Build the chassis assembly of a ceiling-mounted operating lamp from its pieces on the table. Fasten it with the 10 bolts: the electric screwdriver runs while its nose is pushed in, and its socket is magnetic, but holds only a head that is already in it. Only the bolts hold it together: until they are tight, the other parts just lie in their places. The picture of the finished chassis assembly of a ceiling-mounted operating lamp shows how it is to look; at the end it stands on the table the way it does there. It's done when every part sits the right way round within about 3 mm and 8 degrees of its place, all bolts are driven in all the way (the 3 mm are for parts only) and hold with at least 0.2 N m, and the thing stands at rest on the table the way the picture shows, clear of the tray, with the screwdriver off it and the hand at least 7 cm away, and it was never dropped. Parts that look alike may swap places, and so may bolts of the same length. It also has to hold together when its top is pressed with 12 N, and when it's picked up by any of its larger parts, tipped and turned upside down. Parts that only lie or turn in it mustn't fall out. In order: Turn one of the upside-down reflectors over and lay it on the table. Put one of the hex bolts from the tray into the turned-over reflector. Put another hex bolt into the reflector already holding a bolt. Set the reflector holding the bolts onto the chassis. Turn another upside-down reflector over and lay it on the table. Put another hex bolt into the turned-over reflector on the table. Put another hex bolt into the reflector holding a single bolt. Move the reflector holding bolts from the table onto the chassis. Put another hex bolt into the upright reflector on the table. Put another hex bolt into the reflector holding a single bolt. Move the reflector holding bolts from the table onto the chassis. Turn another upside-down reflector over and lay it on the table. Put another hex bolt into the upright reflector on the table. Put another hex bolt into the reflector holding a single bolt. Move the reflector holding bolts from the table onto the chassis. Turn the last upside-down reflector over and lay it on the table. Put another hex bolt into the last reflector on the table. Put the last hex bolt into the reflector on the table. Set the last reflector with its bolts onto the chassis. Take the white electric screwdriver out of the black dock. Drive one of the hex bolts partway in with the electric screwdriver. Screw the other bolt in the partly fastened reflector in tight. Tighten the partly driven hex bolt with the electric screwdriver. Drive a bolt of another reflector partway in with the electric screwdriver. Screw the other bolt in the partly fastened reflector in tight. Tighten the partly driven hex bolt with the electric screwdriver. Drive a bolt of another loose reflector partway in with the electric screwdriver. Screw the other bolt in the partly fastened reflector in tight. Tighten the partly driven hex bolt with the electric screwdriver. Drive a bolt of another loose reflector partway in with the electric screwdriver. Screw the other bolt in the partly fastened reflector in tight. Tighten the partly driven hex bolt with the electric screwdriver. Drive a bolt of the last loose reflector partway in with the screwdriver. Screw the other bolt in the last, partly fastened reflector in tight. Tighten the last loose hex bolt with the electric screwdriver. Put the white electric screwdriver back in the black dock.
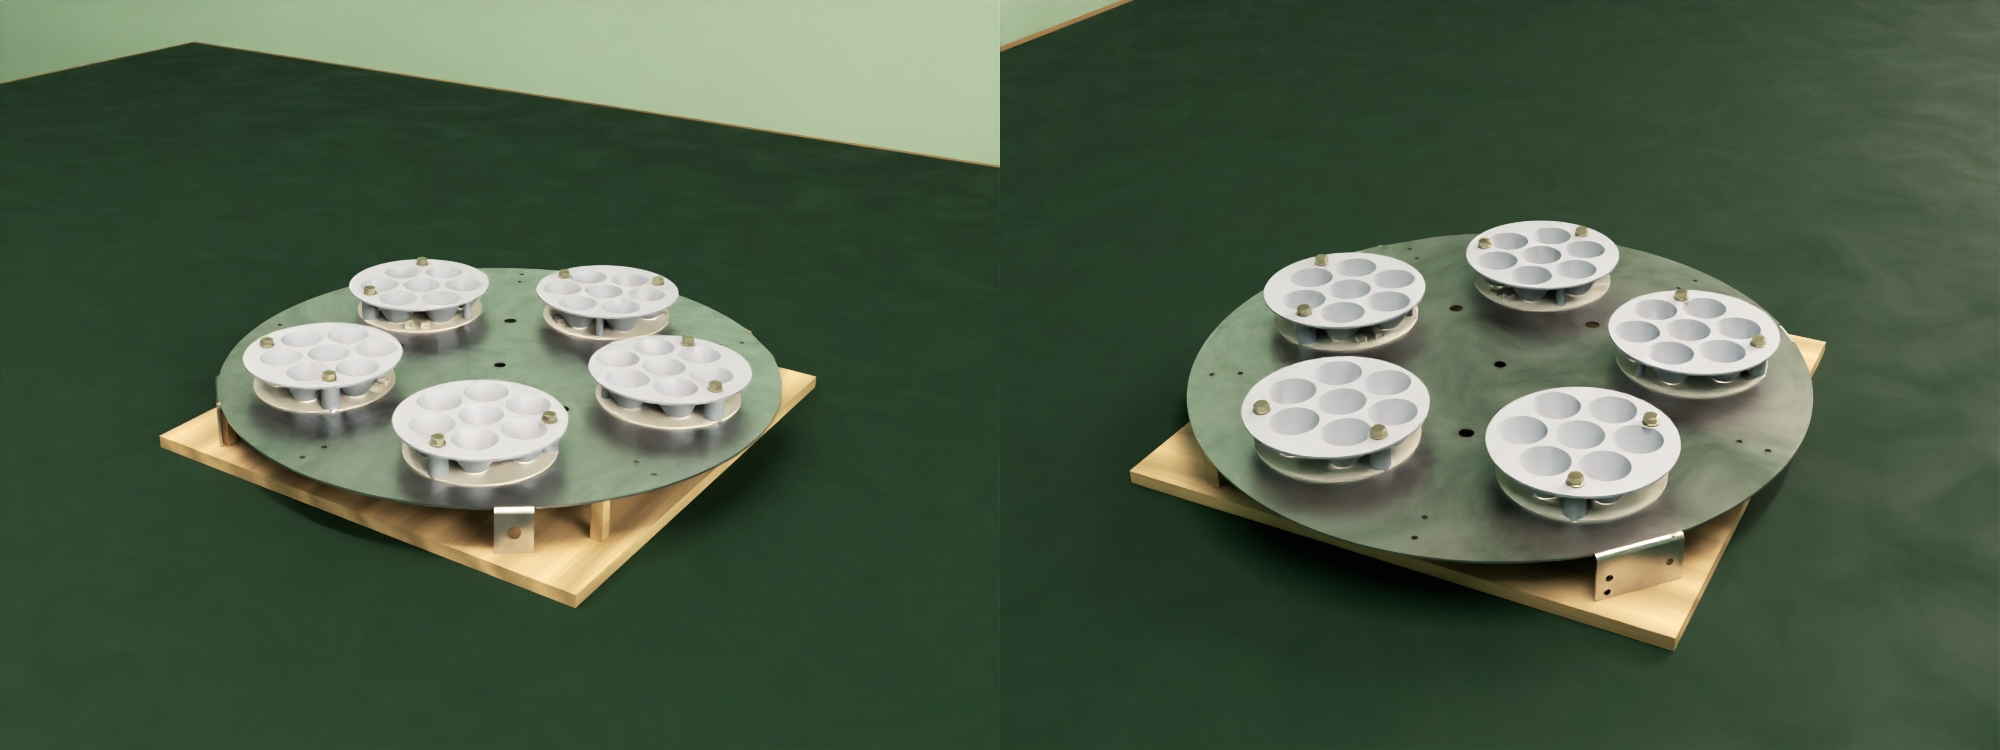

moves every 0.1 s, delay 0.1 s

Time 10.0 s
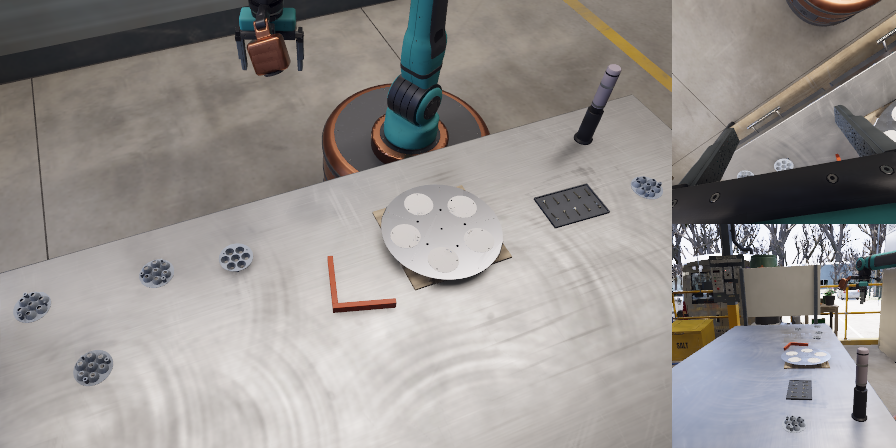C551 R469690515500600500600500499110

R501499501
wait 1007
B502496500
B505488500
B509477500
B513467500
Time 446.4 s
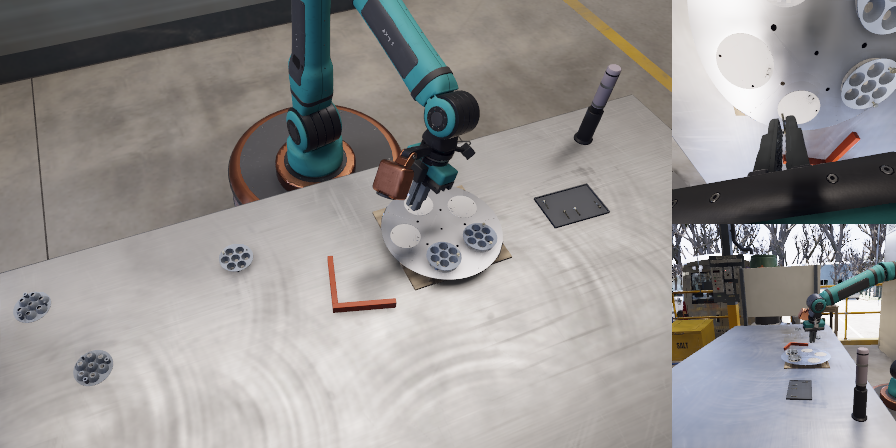C551 R540737456472594482556500417006

R435500487494517513500
R435501488494517513500
R435502488495517514500
R435502489496517514500
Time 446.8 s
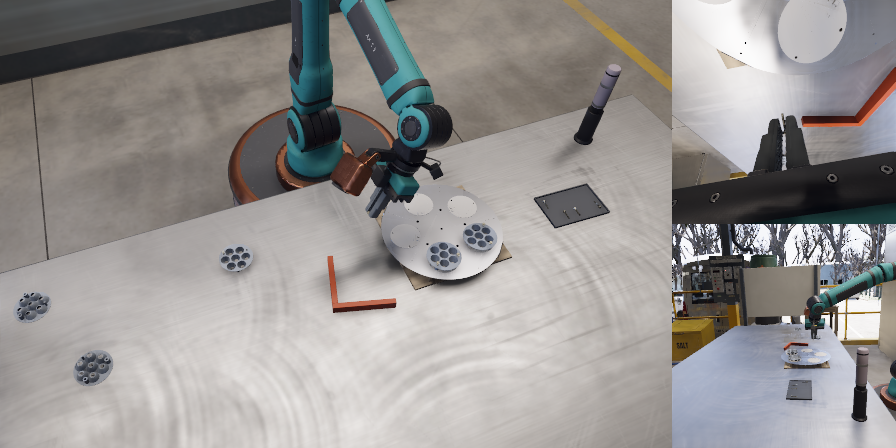C551 R517738451455588482537500407006

R435503488497518514500
R435503489497518514500
R436503489498518514500
R436504490499517515500
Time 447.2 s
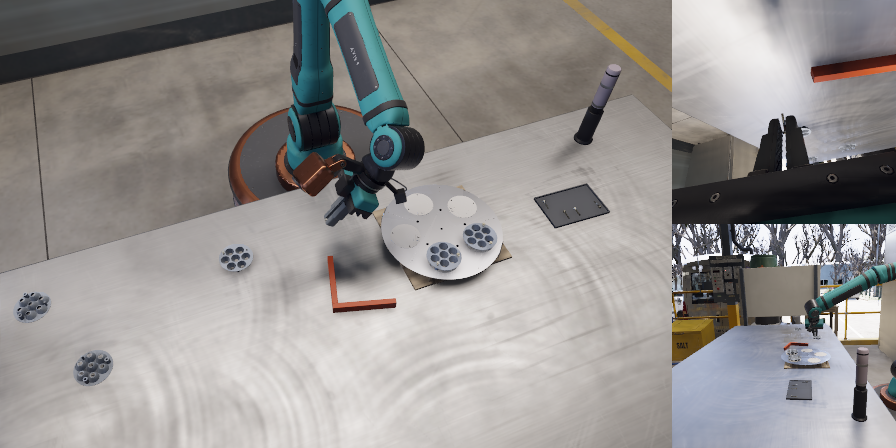C551 R494739447439579491515500401006

R436504490500517515500
R437504491500517515500
R437503491501518514500
R443506492501516513500
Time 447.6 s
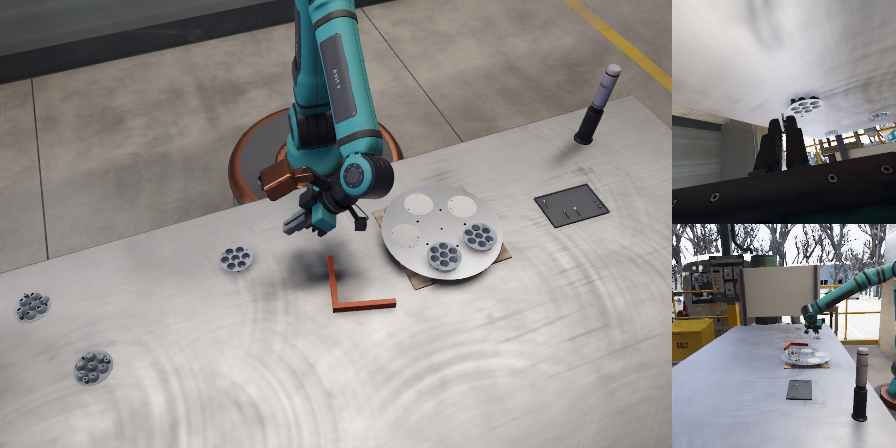C551 R471741443426567505494501400006

R453512493502513511500
R468518495501509508500
R483522497501505505500
R494520499
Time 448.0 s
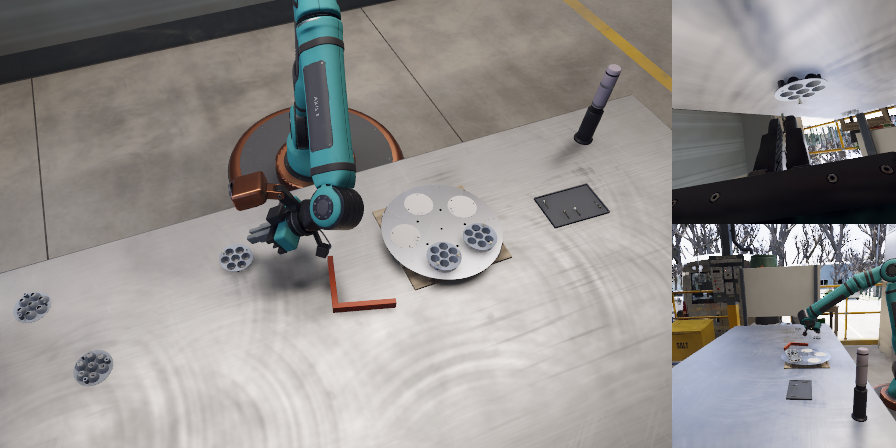C551 R456746440421558517479500402006

R499513501
R499506501
R499502501
hold
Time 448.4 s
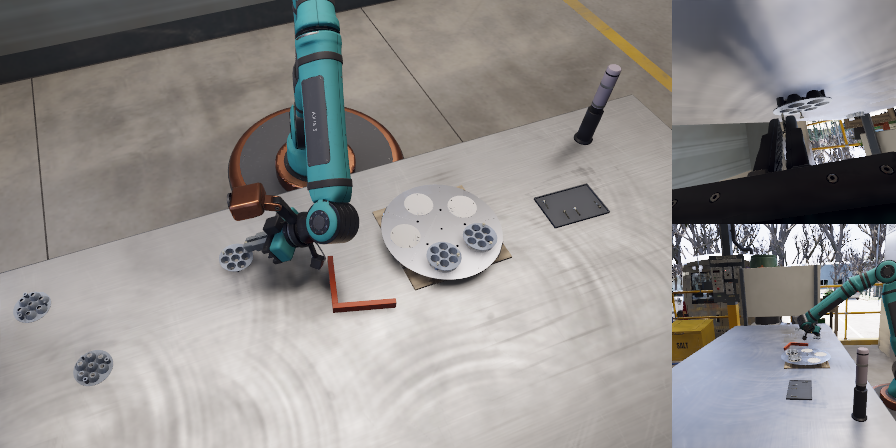C551 R455751440420557518478500402006

hold
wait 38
R500500501
R500501501
hold
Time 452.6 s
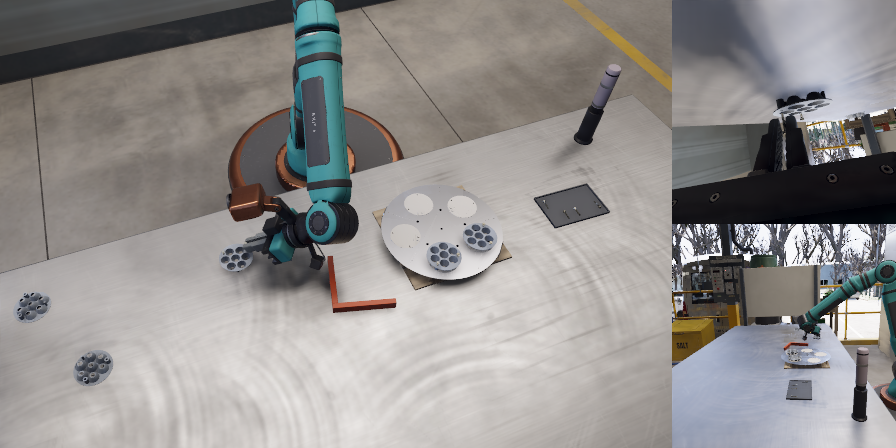C551 R455751440420557518478501402006

R500501501
R500502501
R500502501
hold
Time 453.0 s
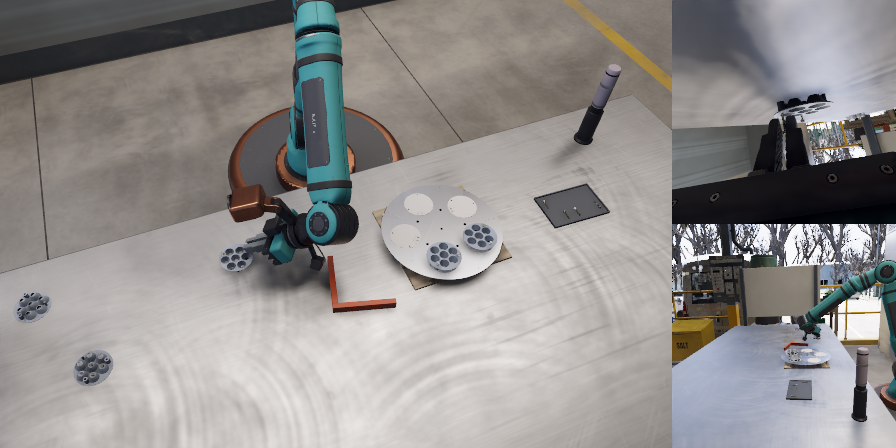C551 R455752440420557518478501402006

R500500501
hold
hold
hold
hold
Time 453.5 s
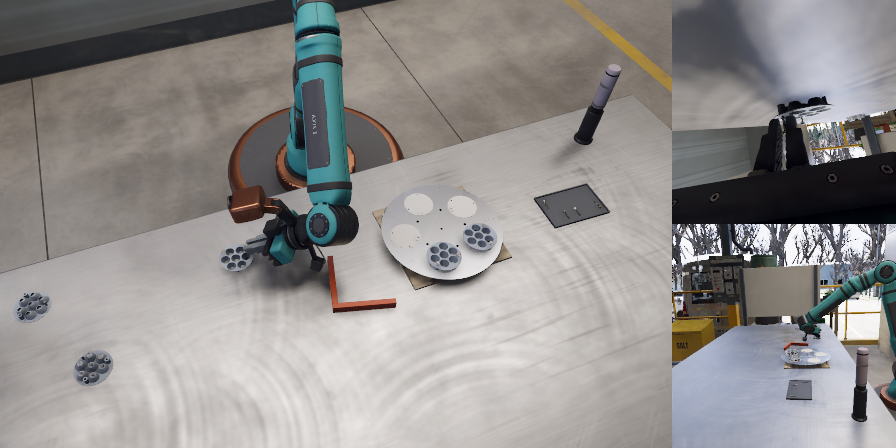C551 R455753440420557518478501402006

hold
hold
hold
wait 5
R500499501500500500514
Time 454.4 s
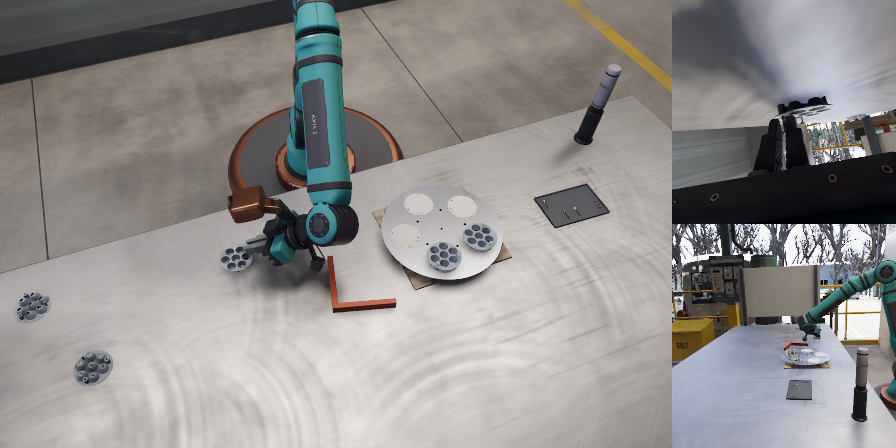C551 R455753440420557518478501402006

R500499501500500500508
hold
hold
hold
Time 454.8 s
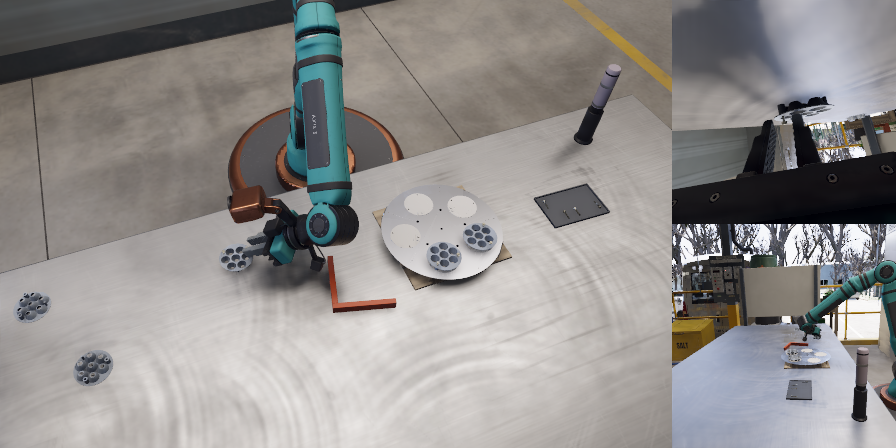C551 R455753440420557518478501402014

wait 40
R500496501
R500489501
R500483501500499499504
R499479500499496496500
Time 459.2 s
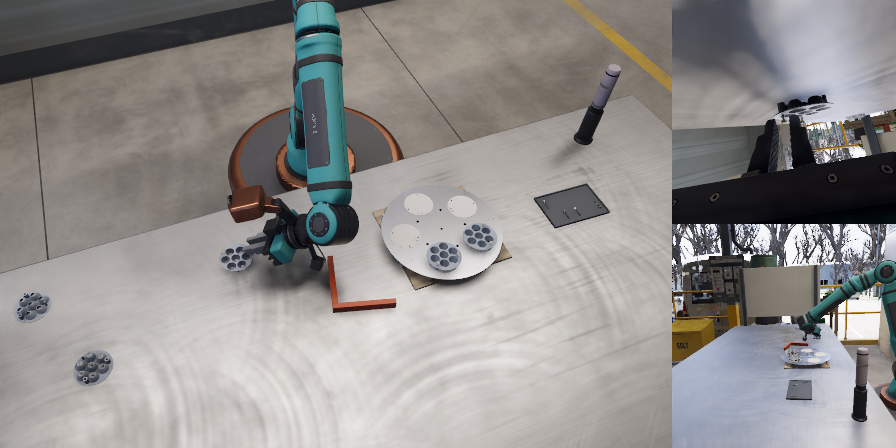C551 R455751440420557518478501402014

R497482498498493492509
R495488497498489487500
R495496495498486485508
R495500495498485483500
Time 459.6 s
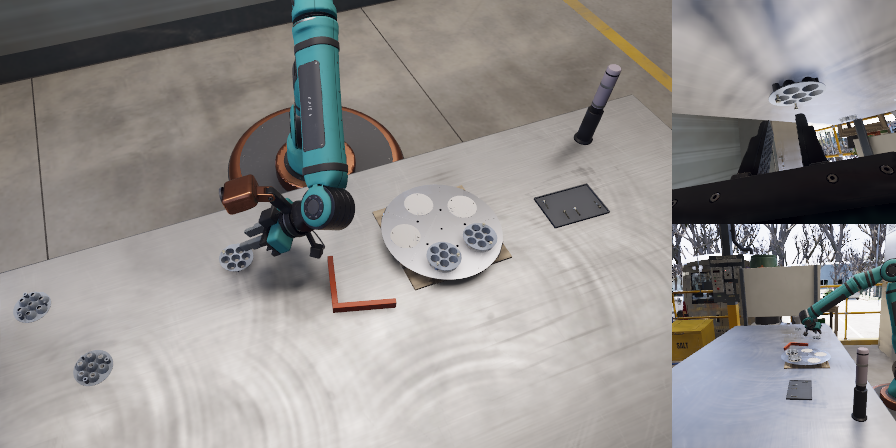C551 R454746440425566510488501401035

R496502495498485483508
R496501496499485483500
R497501497500485483509
R497500497501485483500
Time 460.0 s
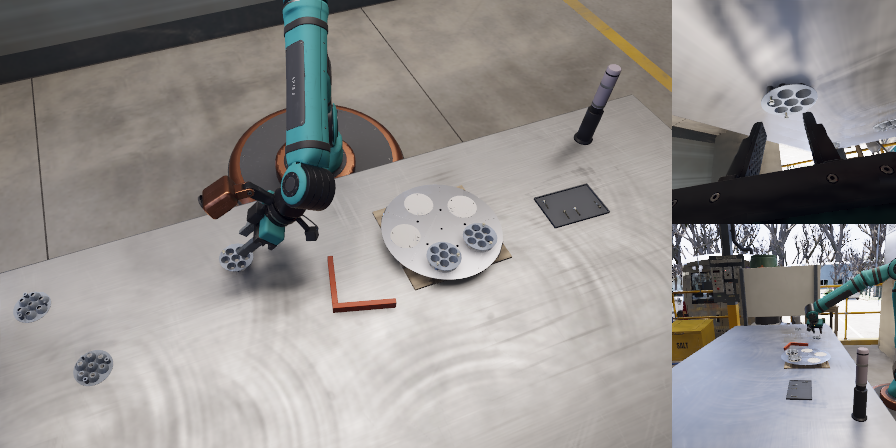C551 R452746438438578498504501400043

R497500497502485483508
R497500497502485483500
R497500498503485483509
R497499499504485483500
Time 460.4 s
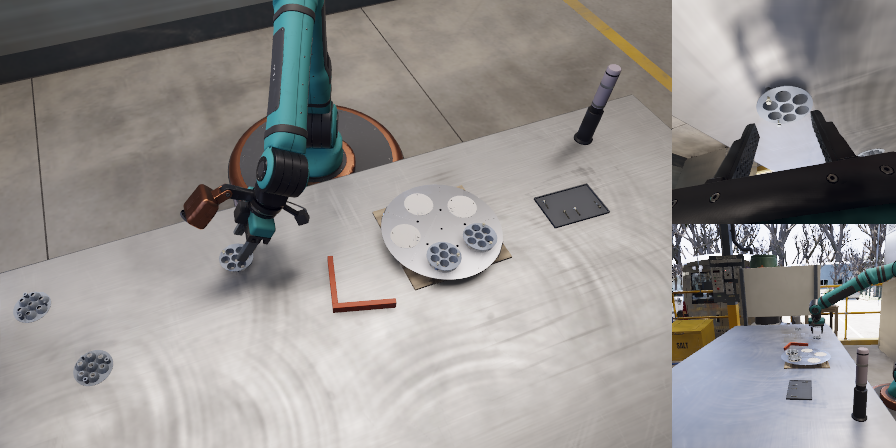C551 R451747436459591490525501403069

R497499499505485483508
R497499499505486484500
R497499500506486485507
R498499500506487486500
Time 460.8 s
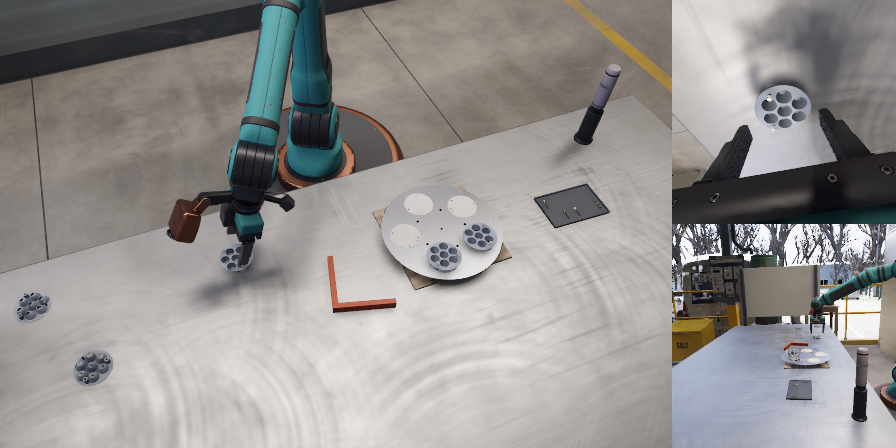C551 R450747436480598491542500409084

R498498501506488487504
R498498500505490489500
R498498501505492492500
R499499501504495495500
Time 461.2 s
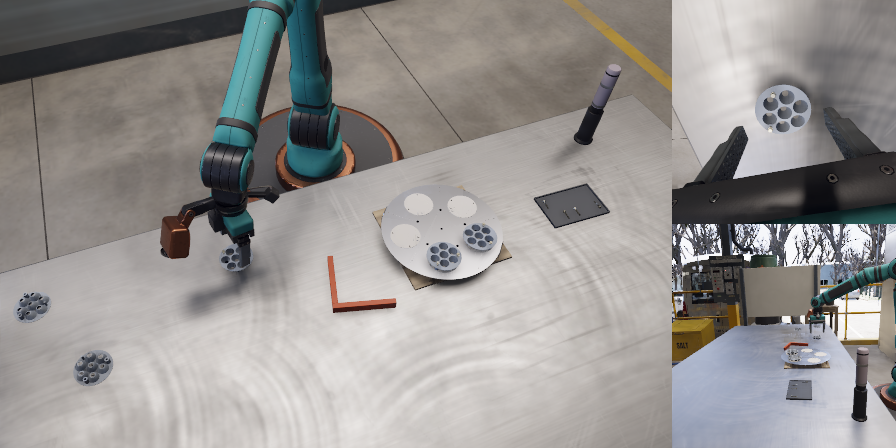C551 R449747435496600496555499417088

R500499501502497497500
hold
R500499501500499499505
R500499500500500500500
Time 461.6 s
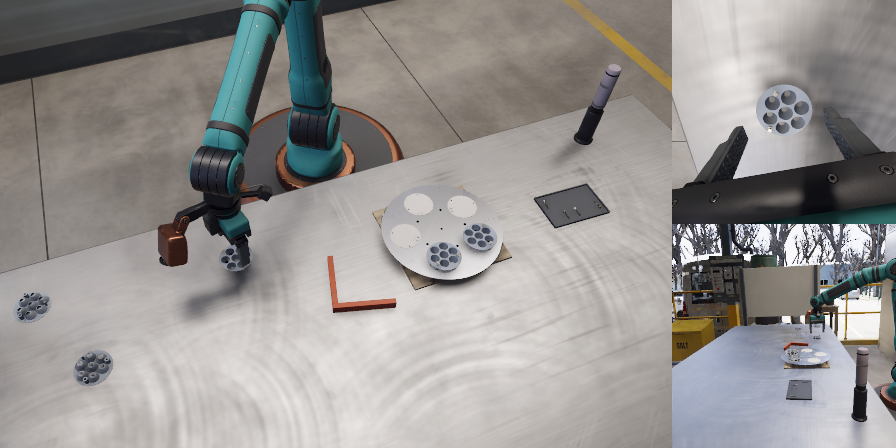C551 R449747435500600499558499419090

R500499500500500500497
hold
hold
hold
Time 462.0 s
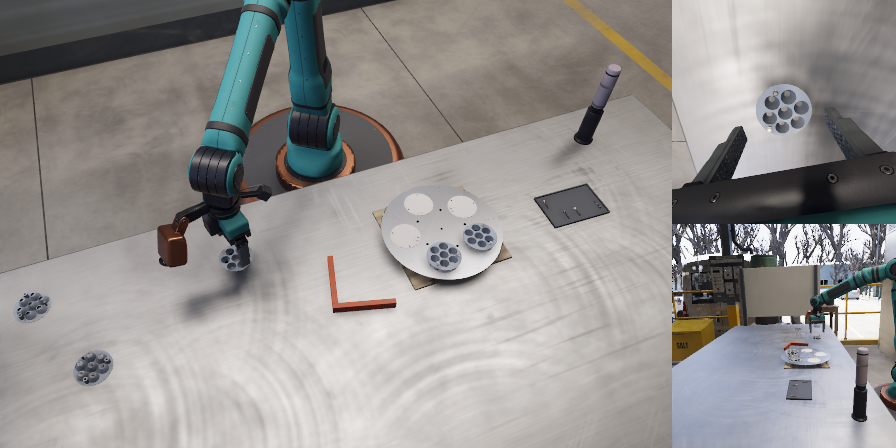C551 R449747435500600499558499419090

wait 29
R501501501500500500496
R501507501
R501515502500500500497
R501521502
R501522501
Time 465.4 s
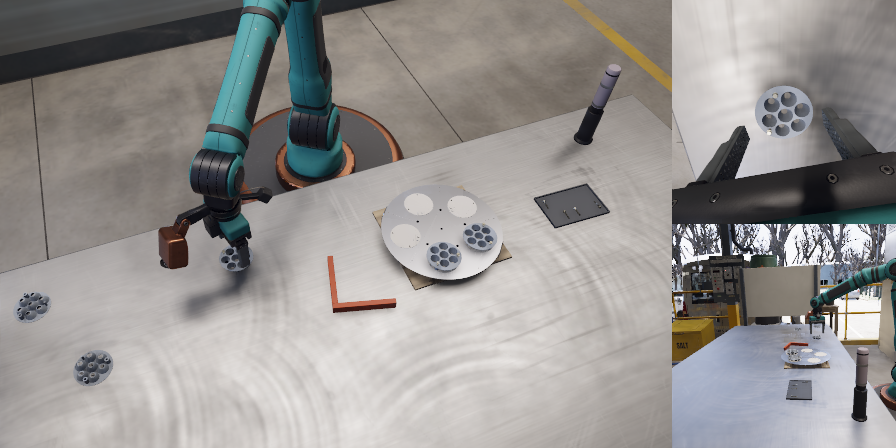C551 R449751435500600499558499419085

R501517501
R501511501
hold
hold
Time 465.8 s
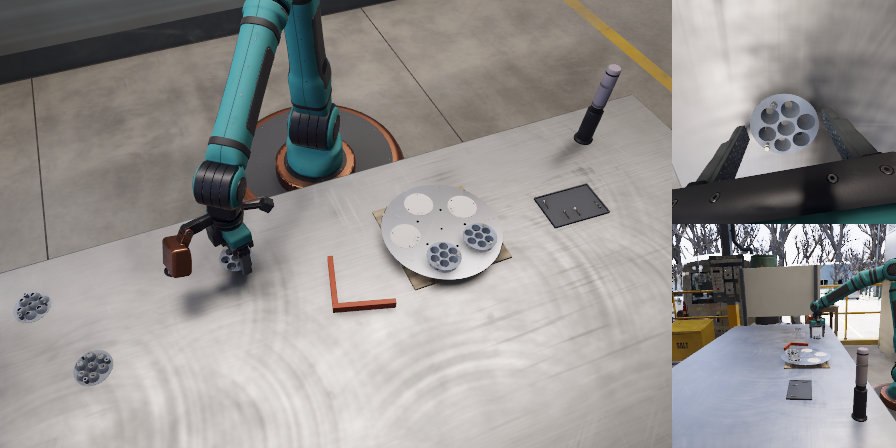C551 R449757436500600499558499419085

hold
R500498501500500500485
hold
hold
hold
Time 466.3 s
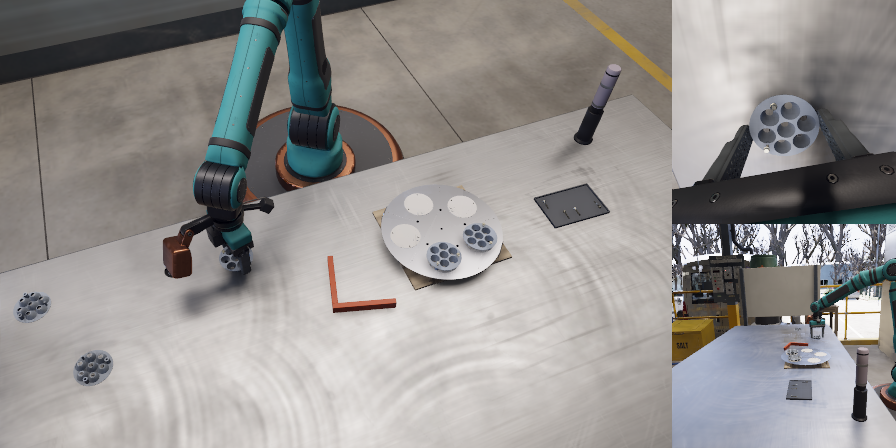C551 R449757436500600499558499419074

hold
R501499500500500500494
hold
hold
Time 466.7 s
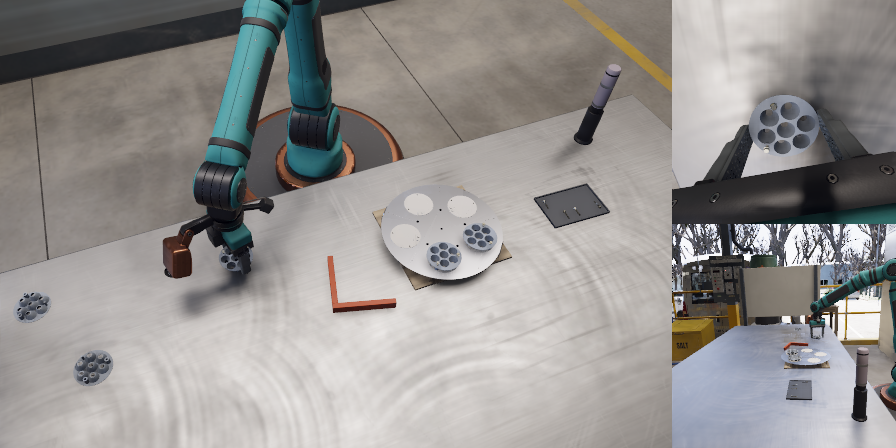C551 R449757435500600500558500419074

R500499501
hold
hold
hold
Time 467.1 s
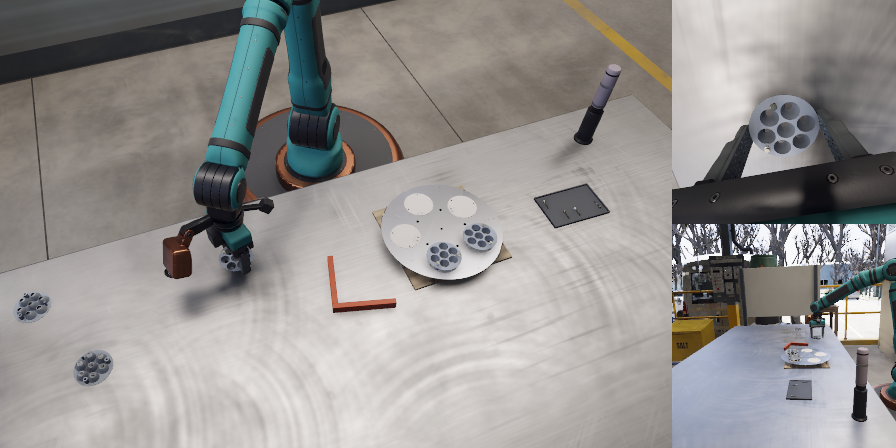C551 R449757436500600500558500419074

hold
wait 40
R501496501
R500489501
R502480501
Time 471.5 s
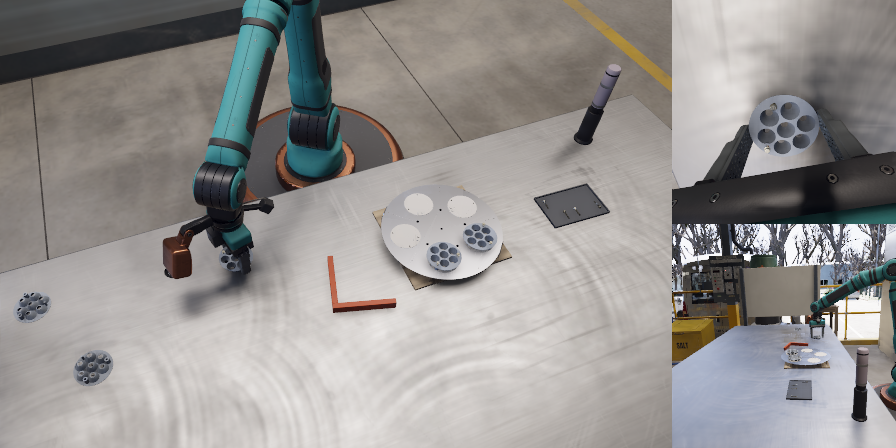C551 R449757436500600500558500419074

R506470502
R517466505500501500500
R533469509500503500500
R548476513500504500500
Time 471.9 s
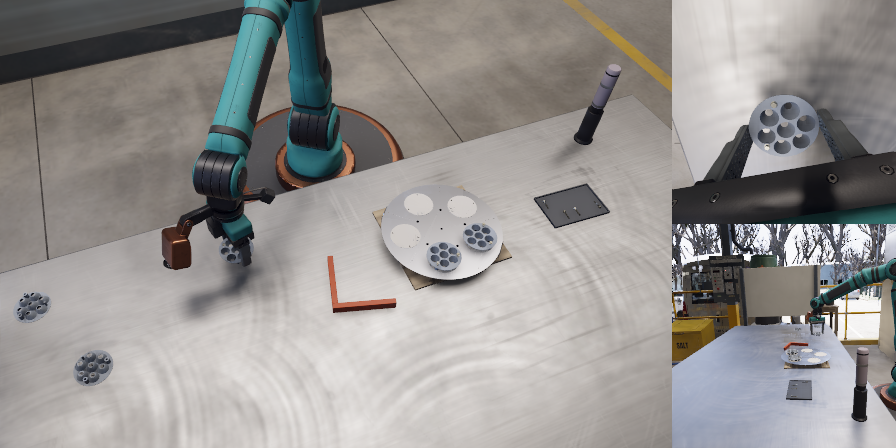C551 R452747436500600499558499418074

R558485515500505500500
R561492516500505500500
R562496516500506500500
R562497516500505499500
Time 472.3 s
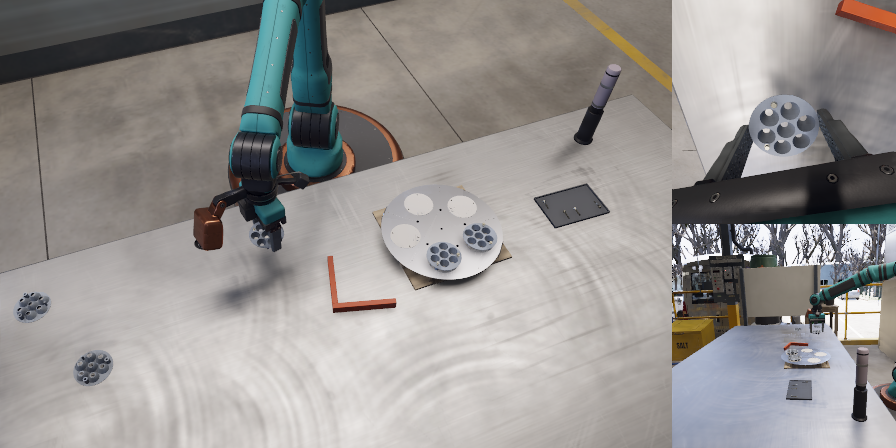C551 R472742442499600499553500415074

R562497517500505499500
R562497517500505499500
R562496517500506499500
R561497517500506499500
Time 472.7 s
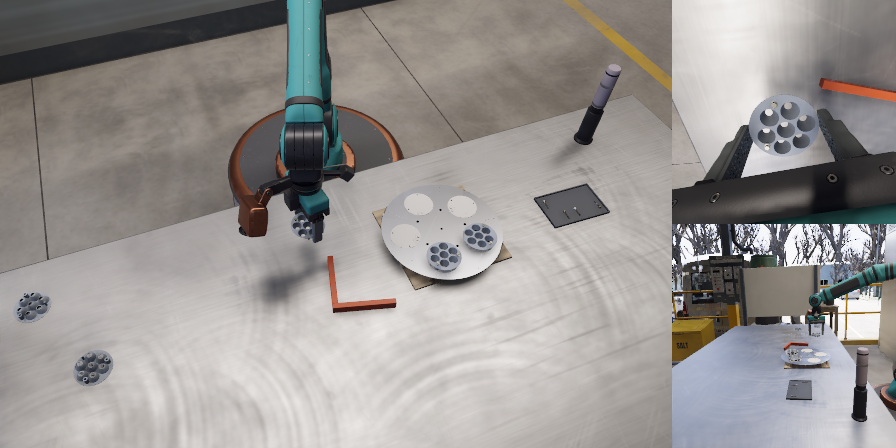C551 R491741447499600499548499412074

R561497517500505499500
R561497517500505499500
R561496517500505499500
R562497517500505499500
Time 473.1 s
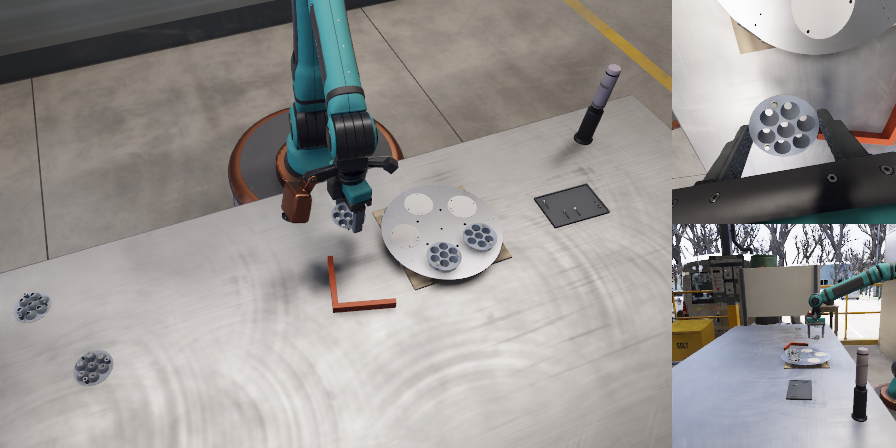C551 R516740453499600499541499409074

R562497517501505499500
R562497517501505499500
R561497517501505499500
R561496517500505499500
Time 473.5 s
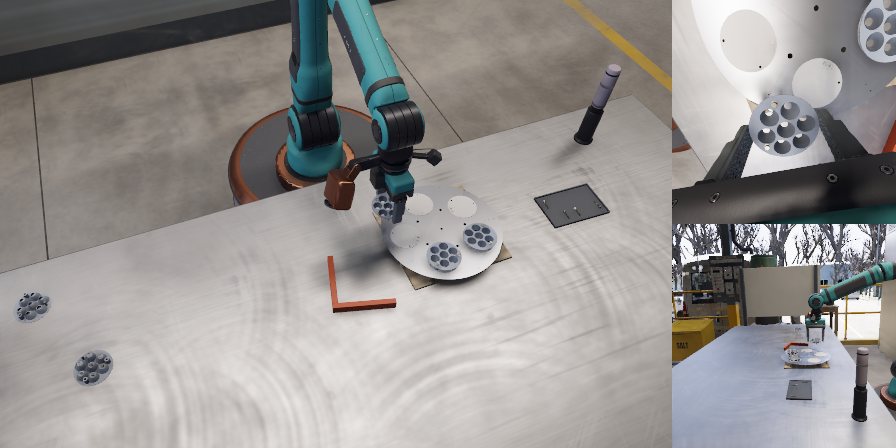C551 R538739459499600499535499406074

R561496517500506499500
R561496517500506499500
R562497516500505499500
R557501515500505499500
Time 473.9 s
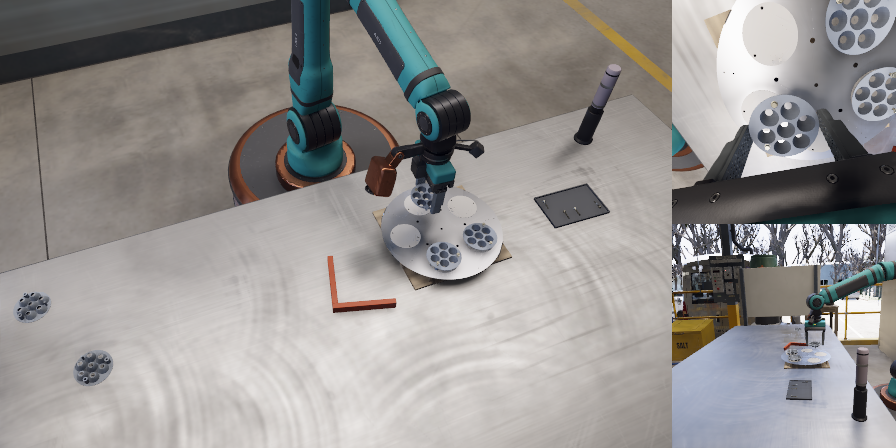C551 R560738465500600499528499404074

R547509512500504499500
R533517509
R518523505
R507521502
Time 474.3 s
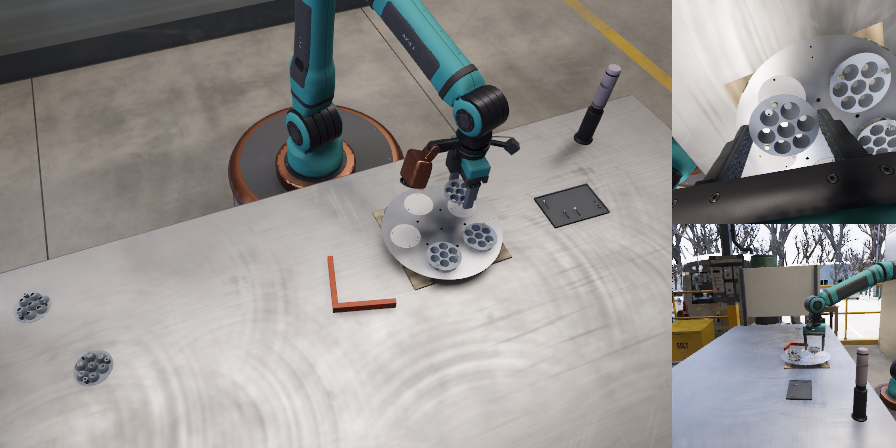C551 R576742469500600499524499403074

R501514501500501500500
R500507501
R500502501500500500500
hold
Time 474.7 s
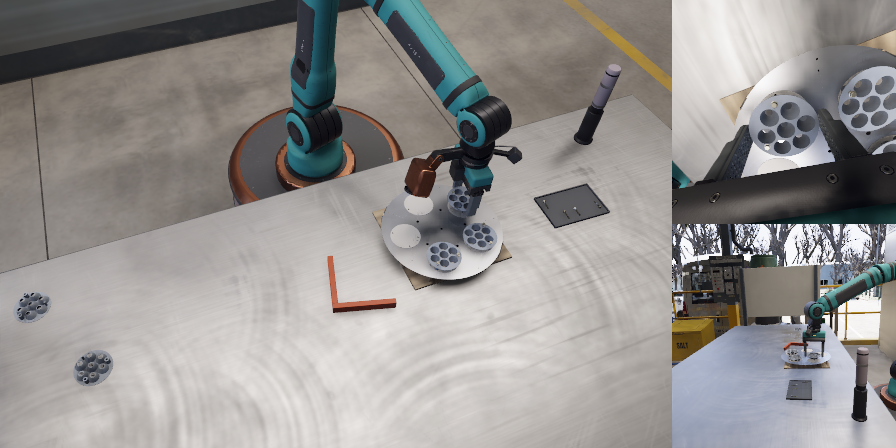C551 R577747470500600499523499403074

hold
R499499501
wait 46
R499499501
R500501501499500499500
R500501500498500499500
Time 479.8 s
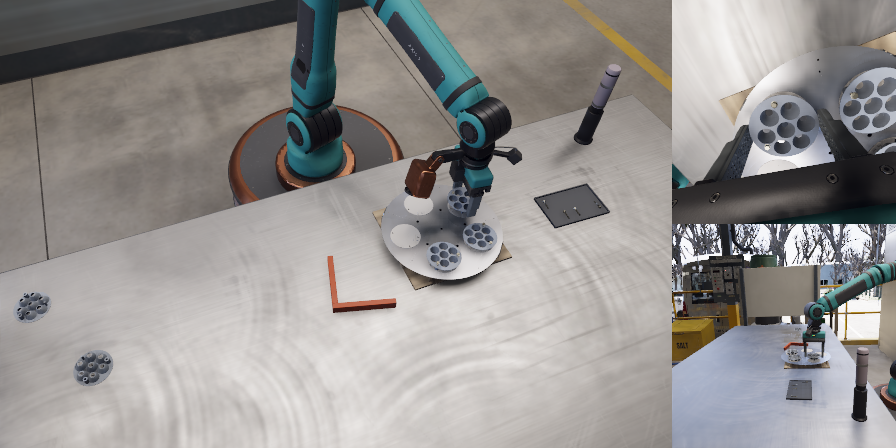C551 R577748470500600499524499403074

R499501501
R499501501
hold
R500501500
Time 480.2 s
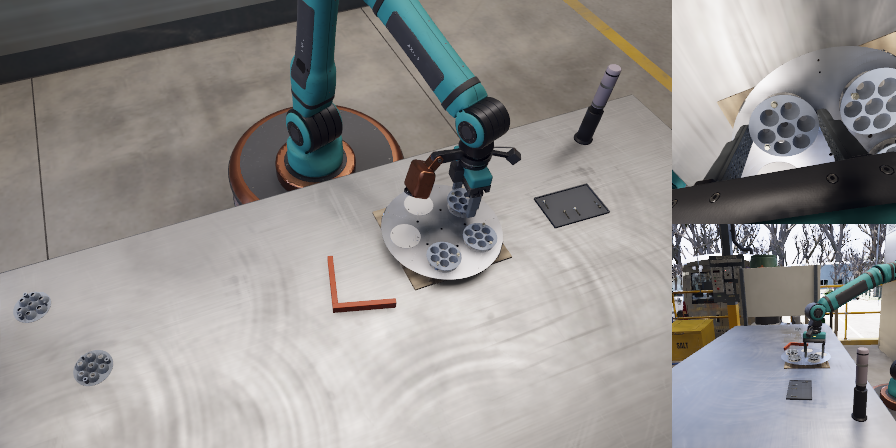C551 R577749470501600498524498403074

R499502500
R499503501
R499503501
R499502501
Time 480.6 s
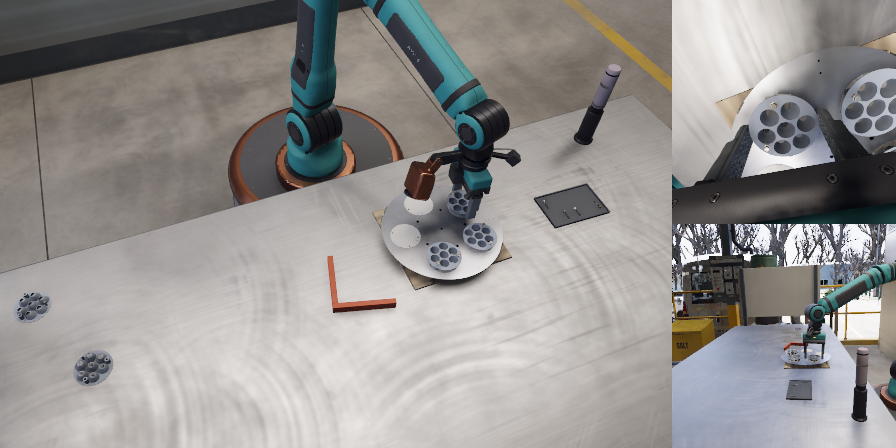C551 R577750469501600498524498403074

hold
hold
hold
hold
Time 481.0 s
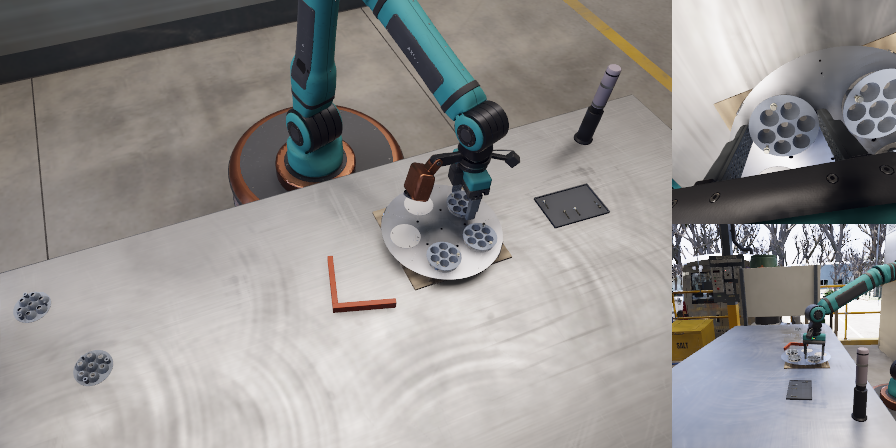C551 R577750469501600498524498403074

hold
hold
hold
hold
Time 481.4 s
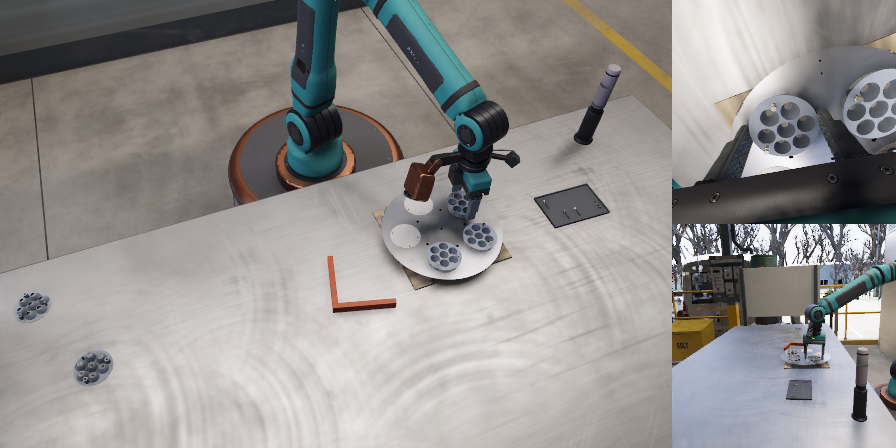C551 R577750469501600498524498403074

hold
hold
hold
hold
hold
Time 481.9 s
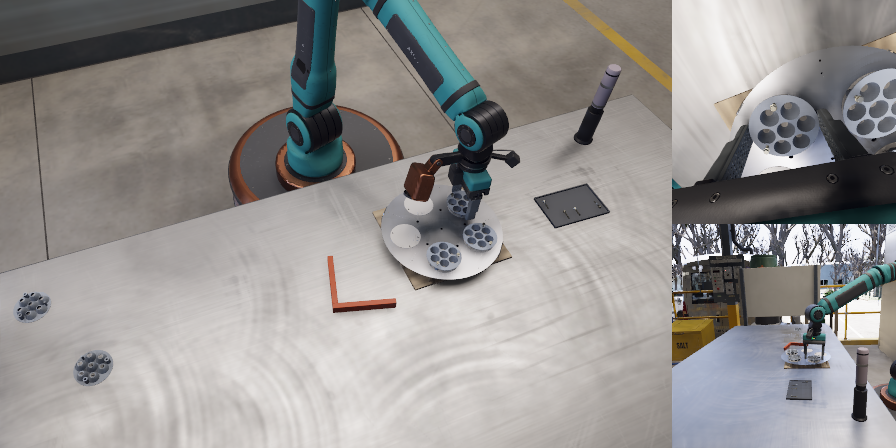C551 R577750469501600498524498403074

hold
hold
hold
hold
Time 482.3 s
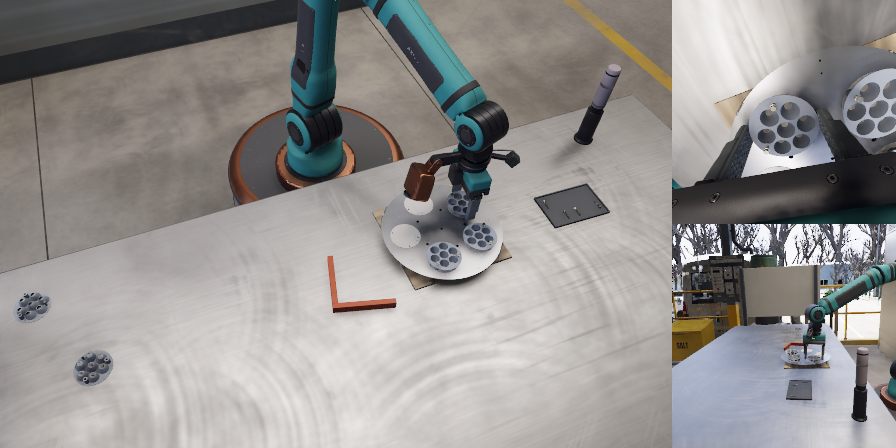C551 R577750469501600498524498403074

hold
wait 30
R499499501500500500514
R499499501500500500510
hold
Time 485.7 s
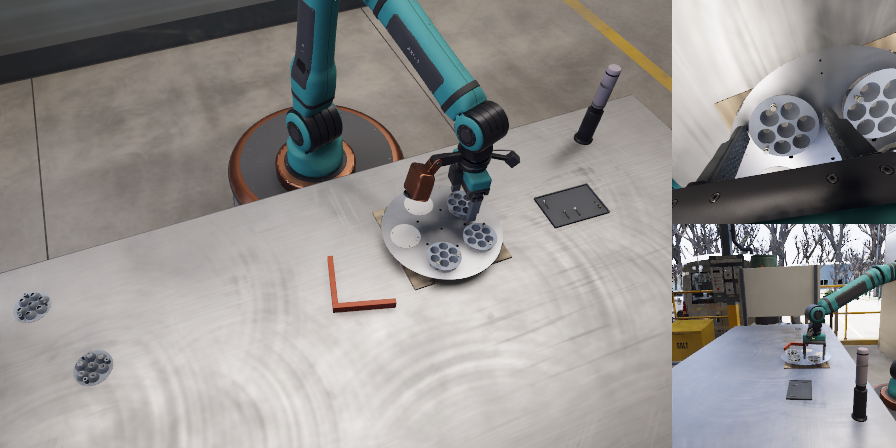C551 R577750470501600498524498403088

hold
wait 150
R500495501
R500488501
R497479500
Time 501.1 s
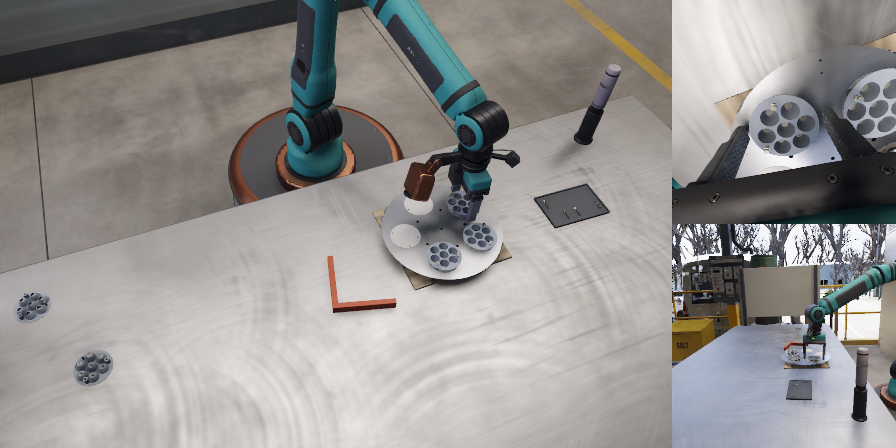C551 R577749470501600498524498403084

R492471497
R479472491
R463481482
R449491475
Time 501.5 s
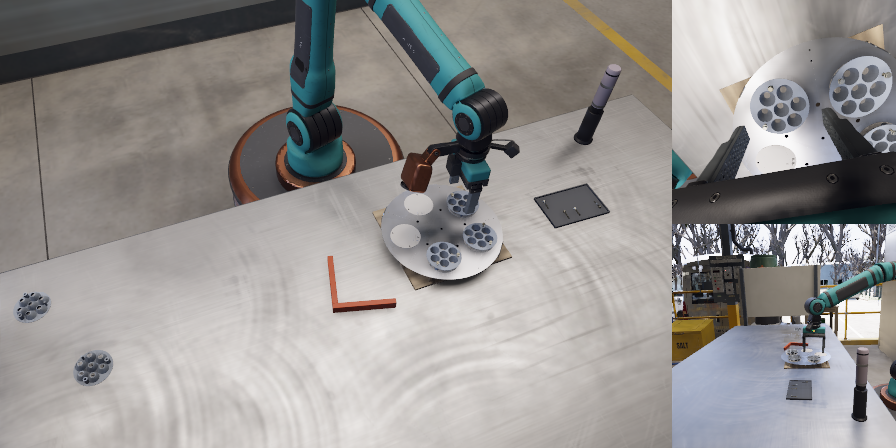C551 R571741466501600498524498403084

R443497472
R441498472
R441499472500500501500
R441500472500500501504
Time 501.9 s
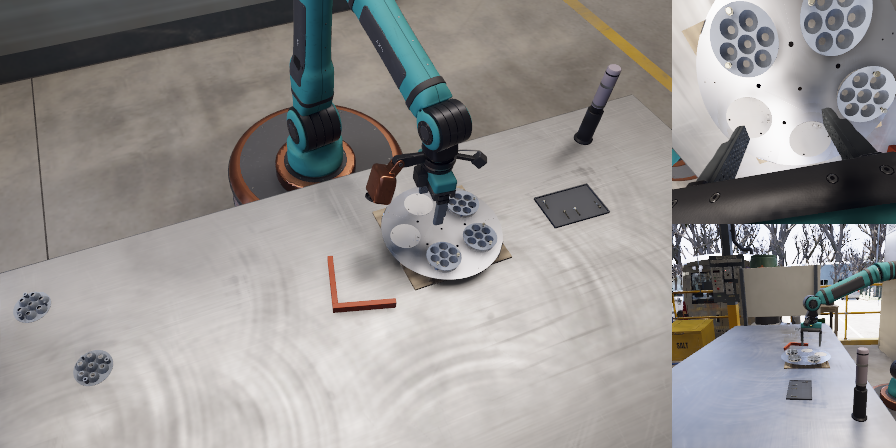C551 R551740456501600498524498403084

R442501471
R442501471
R441500471500500501497
R441500471
